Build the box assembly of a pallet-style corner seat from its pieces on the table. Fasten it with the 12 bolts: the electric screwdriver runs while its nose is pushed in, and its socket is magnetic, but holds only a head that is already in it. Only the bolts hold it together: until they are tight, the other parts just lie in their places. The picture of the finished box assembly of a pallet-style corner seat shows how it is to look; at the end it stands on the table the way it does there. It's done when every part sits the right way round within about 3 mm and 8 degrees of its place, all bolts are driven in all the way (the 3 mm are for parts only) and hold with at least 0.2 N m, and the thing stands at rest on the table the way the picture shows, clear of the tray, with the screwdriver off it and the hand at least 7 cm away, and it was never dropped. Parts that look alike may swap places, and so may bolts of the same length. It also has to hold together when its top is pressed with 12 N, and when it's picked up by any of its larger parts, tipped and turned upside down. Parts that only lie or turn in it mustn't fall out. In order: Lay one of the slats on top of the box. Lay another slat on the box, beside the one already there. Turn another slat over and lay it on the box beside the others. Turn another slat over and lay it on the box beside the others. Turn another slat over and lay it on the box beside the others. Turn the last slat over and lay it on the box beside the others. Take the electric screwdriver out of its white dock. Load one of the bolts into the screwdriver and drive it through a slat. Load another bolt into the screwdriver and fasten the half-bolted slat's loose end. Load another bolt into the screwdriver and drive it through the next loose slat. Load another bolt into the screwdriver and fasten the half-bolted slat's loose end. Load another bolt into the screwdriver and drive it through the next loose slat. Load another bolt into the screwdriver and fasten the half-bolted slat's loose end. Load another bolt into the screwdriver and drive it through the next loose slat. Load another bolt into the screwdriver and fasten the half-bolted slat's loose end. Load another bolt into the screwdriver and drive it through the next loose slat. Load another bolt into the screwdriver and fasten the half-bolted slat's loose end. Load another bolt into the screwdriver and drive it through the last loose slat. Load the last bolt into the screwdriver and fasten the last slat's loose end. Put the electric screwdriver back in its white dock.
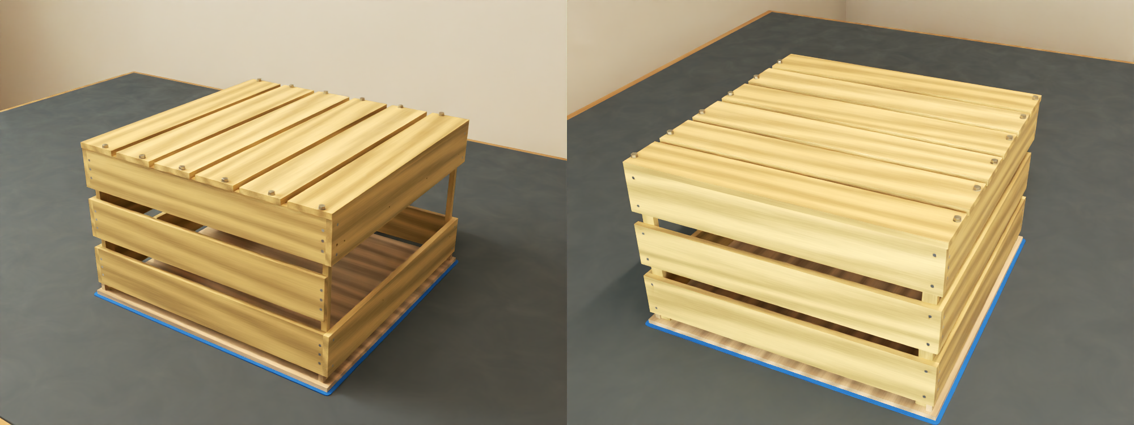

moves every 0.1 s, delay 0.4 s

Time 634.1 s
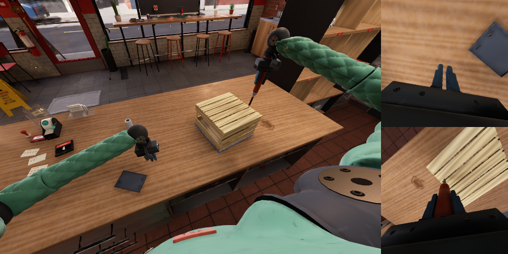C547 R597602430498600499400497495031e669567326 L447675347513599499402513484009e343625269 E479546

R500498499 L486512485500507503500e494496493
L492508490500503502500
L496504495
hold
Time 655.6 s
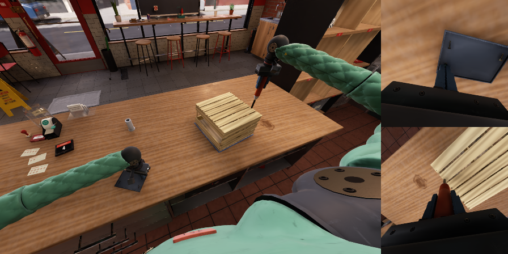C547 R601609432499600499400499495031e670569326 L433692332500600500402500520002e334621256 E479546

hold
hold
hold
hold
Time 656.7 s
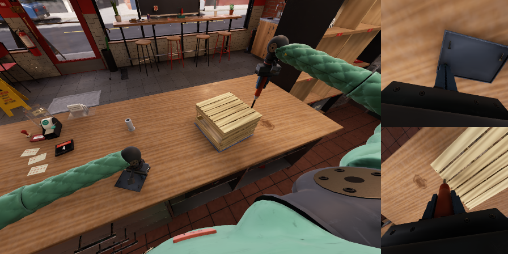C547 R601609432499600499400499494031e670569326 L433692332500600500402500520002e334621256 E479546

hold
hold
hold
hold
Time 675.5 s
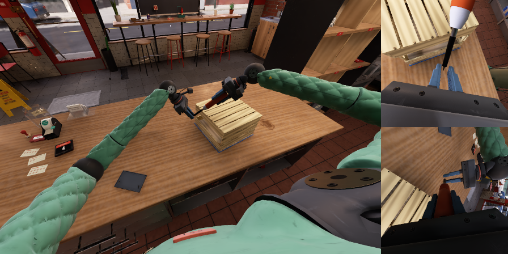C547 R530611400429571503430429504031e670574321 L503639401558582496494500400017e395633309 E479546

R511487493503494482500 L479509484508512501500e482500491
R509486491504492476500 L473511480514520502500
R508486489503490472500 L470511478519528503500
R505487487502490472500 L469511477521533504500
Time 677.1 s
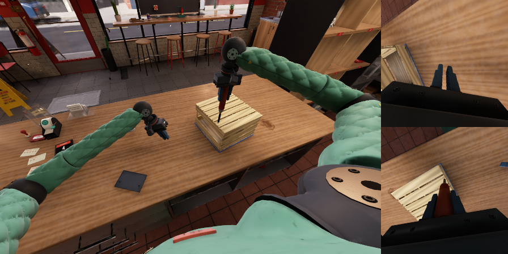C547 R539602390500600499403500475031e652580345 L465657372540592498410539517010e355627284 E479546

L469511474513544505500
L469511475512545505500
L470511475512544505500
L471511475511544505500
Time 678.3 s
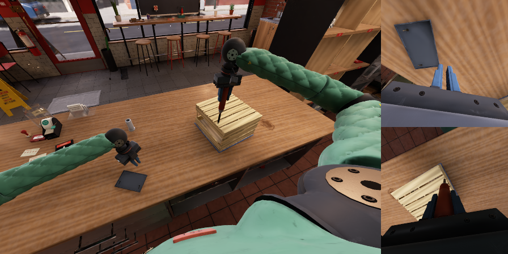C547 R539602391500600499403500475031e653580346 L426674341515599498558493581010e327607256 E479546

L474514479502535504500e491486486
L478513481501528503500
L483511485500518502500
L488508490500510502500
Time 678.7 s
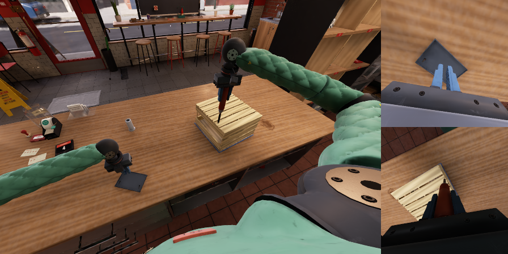C547 R540602391500600499403500475031e653580346 L413680331506600499597495526010e321600246 E479546

L493505494500504501500
hold
L499500498
hold
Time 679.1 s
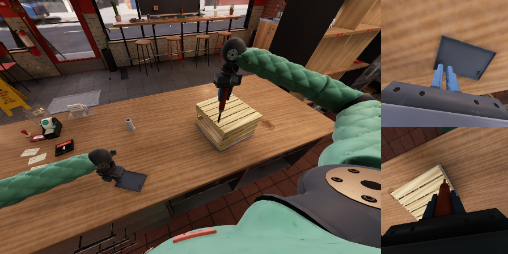C547 R540602391500600499403500475031e653580346 L404686324501600499599499484010e317595239 E479546

hold
hold
hold
hold
hold
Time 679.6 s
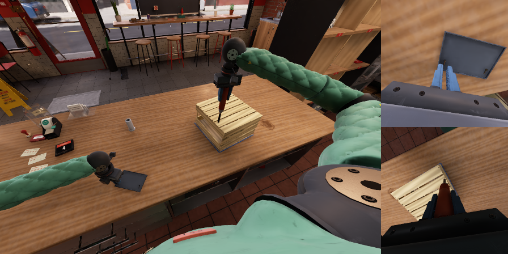C547 R540602391500600499403500475031e653580346 L402687322500600499598500481010e317595238 E479546

hold
hold
hold
hold
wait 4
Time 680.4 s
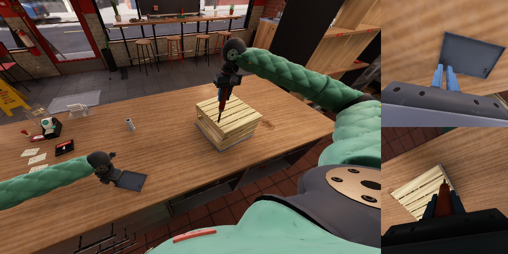C547 R540602391500600499403500475031e653580346 L402687322500600499598500481010e317595238 E479546

hold
hold
hold
hold
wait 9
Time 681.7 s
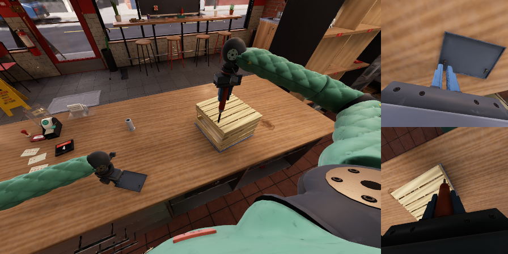C547 R540602391500600499403500475031e653580346 L402687322500600499598500481010e317595238 E479546

hold
hold
hold
hold
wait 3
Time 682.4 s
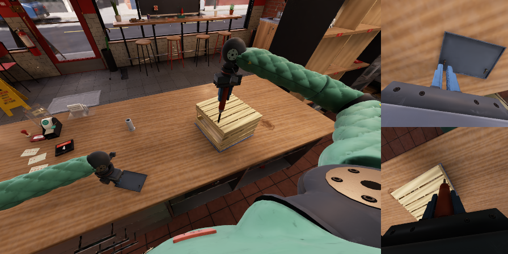C547 R540602391500600499403500475031e653580346 L402687322500600499598500481010e317595238 E479546

hold
hold
hold
hold
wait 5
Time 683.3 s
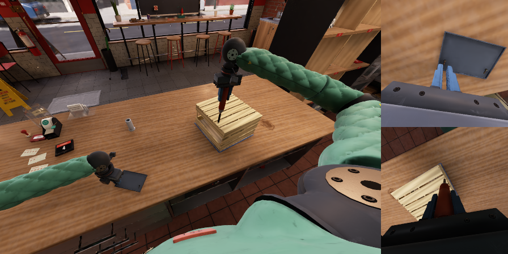C547 R540602391500600499403500475031e653580346 L402687322500600499598500481010e317595238 E479546

R499498498
R500499497
R500501496
R500501496
R500501497
R500501498
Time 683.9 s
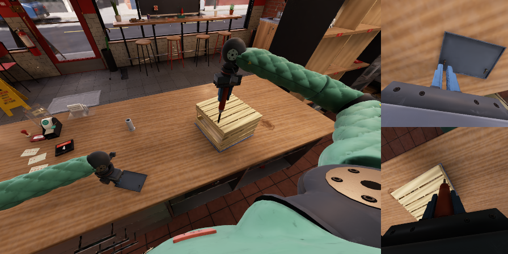C547 R540602391500600499403500475031e653580346 L402687322500600499598500481010e317595238 E479546

R500501498
R500500498
R499500498
R499499498
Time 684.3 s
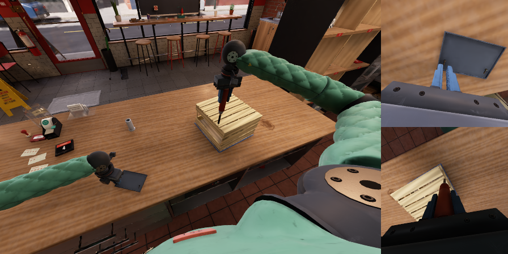C547 R540604390500600499403500475031e653580345 L402687322500600499598500481010e317595238 E479546

R500498498
hold
R500498499
hold
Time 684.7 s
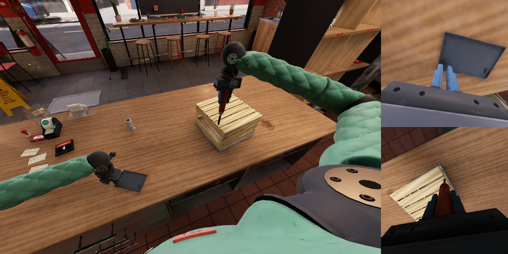C547 R540605390500600499403500475031e654581345 L402687322500600499598500481010e317595238 E479546

R499499500
hold
R498498499
R498498498
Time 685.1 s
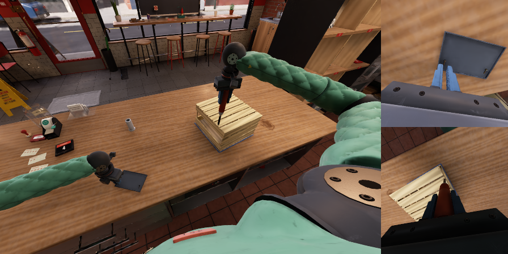C547 R540605390500600499403499475031e654580344 L402687322500600499598500481010e317595238 E479546

R499498497
R500498497
R501498497
R501498498
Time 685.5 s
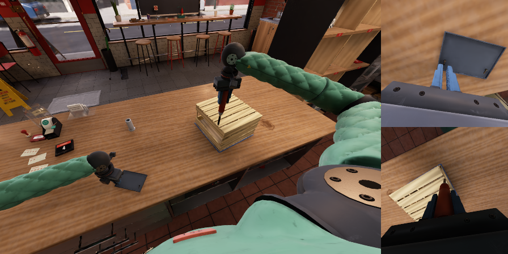C547 R540606390500600498403500475031e654581345 L402687322500600499598500481010e317595238 E479546

R501498499
R499498500
R498499499
hold
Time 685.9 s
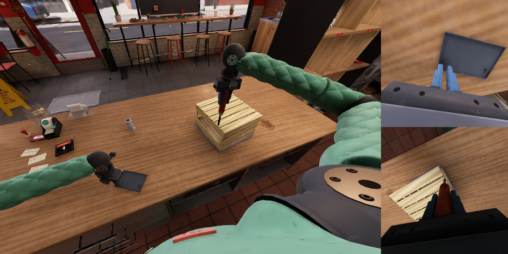C547 R540606390500600499403500475031e654581344 L402687322500600499598500481010e317595238 E479546

R499499499
hold
R500499498
hold
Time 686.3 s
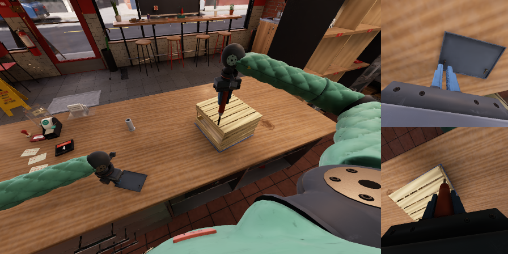C547 R540607390500600499403500475031e654581344 L402687322500600499598500481010e317595238 E479546

R500499499
R499499499
hold
hold
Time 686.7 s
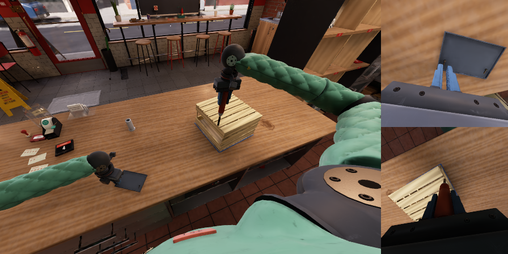C547 R540607390500600499403500475031e654581344 L402687322500600499598500481010e317595238 E479546

hold
L500499499
hold
Re492517503
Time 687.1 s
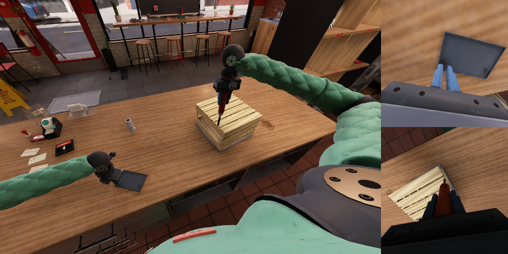C547 R540607390500600499403500475031e654581345 L402687322500600499598500481010e317595238 E479546

R500498499
hold
hold
hold
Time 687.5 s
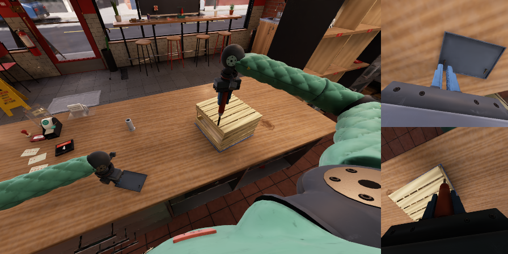C547 R540607390500600499403500475030e654581345 L402687322500600499598500481010e317595238 E479546

hold
hold
hold
hold
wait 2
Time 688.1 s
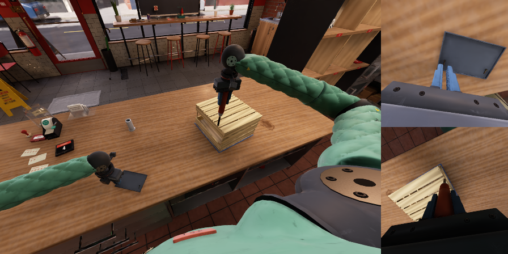C547 R540607390500600499403500475031e653585344 L402688322500600499598500481010e317595238 E479546

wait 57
L500500499
R500500498 L500502498
R500501498 L500504498
R499501499 L499505498501501500500
R499502499 L500505498
L500504498
L500504499
R500501499 L499504499
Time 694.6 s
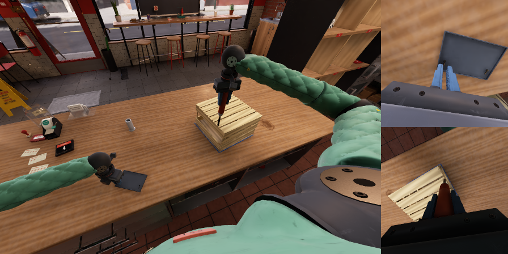C547 R540607390500600499403499475031e653585344 L402689322500600499598500481010e317596238 E479546

L499503499
L500502499
L500501499
hold
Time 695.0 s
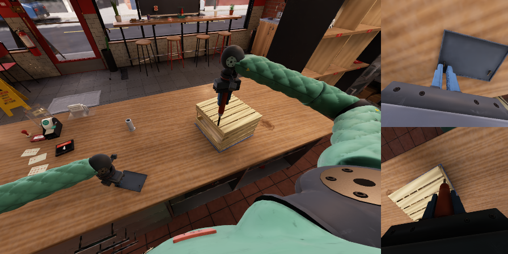C547 R540608390500600499403500475031e653585345 L402692322500600500598500480010e317597238 E479546

L499499499500500500490
hold
hold
hold
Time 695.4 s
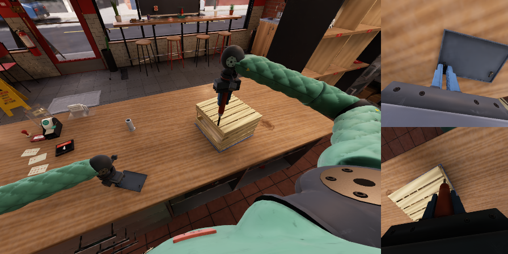C547 R540608391500600499403500475031e653585344 L402693322500600500598500480010e317597238 E479546

hold
hold
R499502499
hold
